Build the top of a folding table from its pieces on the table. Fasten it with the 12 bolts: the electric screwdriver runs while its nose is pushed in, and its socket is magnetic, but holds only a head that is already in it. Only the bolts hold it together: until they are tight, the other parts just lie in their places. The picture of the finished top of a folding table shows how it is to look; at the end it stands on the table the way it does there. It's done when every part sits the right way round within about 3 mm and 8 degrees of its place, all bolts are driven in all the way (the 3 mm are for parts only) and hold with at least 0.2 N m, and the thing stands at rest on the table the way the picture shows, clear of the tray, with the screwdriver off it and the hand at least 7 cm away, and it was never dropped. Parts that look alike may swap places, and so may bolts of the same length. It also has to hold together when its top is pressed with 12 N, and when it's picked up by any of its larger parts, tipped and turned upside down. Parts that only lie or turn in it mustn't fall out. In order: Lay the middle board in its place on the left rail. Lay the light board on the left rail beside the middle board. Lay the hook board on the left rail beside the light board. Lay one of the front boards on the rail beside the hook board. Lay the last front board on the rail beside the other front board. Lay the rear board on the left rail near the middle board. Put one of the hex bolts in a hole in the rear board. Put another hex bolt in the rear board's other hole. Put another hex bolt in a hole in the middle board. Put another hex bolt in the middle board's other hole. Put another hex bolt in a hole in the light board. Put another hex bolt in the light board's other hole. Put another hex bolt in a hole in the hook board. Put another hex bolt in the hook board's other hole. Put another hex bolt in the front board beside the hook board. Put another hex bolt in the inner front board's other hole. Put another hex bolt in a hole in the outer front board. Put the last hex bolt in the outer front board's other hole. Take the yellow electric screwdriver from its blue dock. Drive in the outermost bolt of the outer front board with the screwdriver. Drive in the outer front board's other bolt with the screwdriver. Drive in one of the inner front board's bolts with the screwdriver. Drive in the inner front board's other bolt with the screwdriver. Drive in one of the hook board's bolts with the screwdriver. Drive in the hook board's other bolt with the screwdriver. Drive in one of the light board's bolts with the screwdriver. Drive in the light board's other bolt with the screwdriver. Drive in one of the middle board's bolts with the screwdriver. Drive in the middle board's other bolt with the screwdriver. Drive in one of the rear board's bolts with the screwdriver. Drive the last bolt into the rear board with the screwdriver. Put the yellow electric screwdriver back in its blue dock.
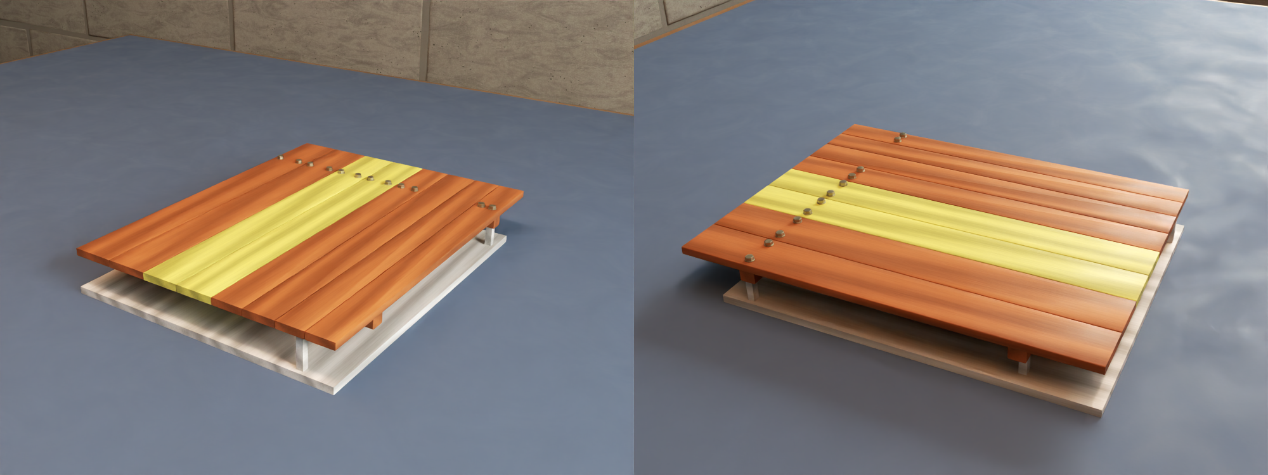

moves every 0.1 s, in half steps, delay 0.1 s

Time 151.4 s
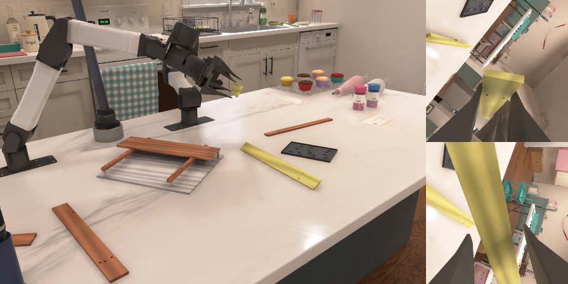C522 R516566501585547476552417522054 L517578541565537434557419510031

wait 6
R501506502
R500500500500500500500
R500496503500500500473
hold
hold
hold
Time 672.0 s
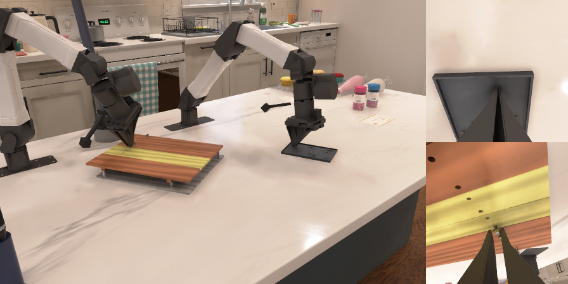C522 R436604496527584547413500550010 L560613511502600497566501576002

L498490501500500500500
R500498500 L496482498497502500500
R501490502502498499500 L491468489493506498500
R504482502 L487454482486510496500
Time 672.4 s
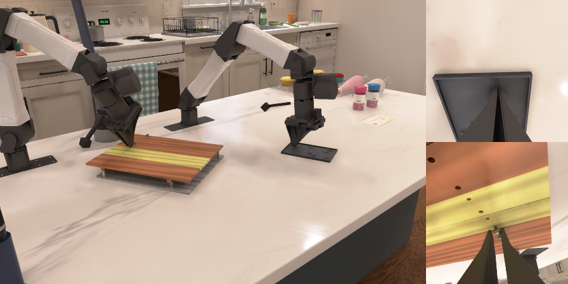C522 R436604497527584547413500550010 L559613511501600497566501575002

R515476505505498496500 L471442475479516494500
R531472502508498493500 L450438469474524494500
R550468509513494491500 L426436463467534492500
R567466514518492490540 L409440465461540491500
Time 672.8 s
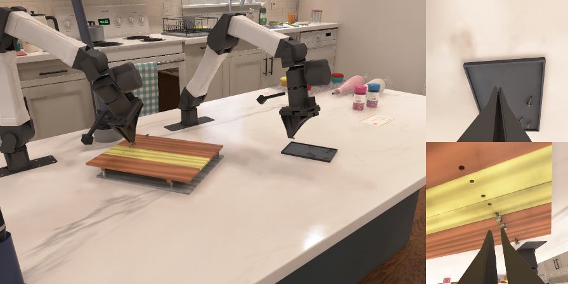C522 R439600497528582549413501549010 L554603506504599484573508568002

R582466516521490485540 L397446475460544490500
R594466517524488482540 L391450483458546488500
R601466513526486478530 L386458493458546488500
R604466508526486475500 L385466501460546487500
